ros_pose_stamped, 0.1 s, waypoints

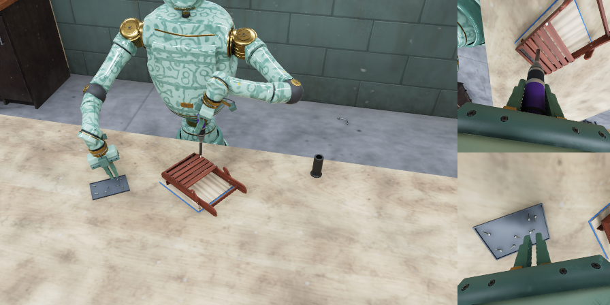R 561 -187 60, -3 24 -97, -50 84 22, 9. L 426 137 250, 5 -39 -92, 100 9 2, 32. Base. Camera 1659 533 1214, -74 -17 -65, -22 98 0
right_pose: {position: {x: 0.5610, y: -0.1873, z: 0.0599}, orientation: {x: -0.259, y: 0.958, z: 0.122, w: 0.016}}
right_gripper: {position: 0.0095}
left_pose: {position: {x: 0.4264, y: 0.1367, z: 0.2504}, orientation: {x: 0.663, y: 0.721, z: -0.131, w: 0.154}}
left_gripper: {position: 0.0318}
base: {forward: 0.0000, left: 0.0000, turn_left: 0.000}

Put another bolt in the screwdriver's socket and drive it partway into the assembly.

right_pose: {position: {x: 0.5741, y: -0.1887, z: 0.0502}, orientation: {x: -0.415, y: 0.908, z: 0.061, w: 0.019}}
right_gripper: {position: 0.0097}
left_pose: {position: {x: 0.4213, y: 0.1611, z: 0.2468}, orientation: {x: 0.664, y: 0.721, z: -0.129, w: 0.148}}
left_gripper: {position: 0.0005}
base: {forward: 0.0000, left: -0.0003, turn_left: 0.000}
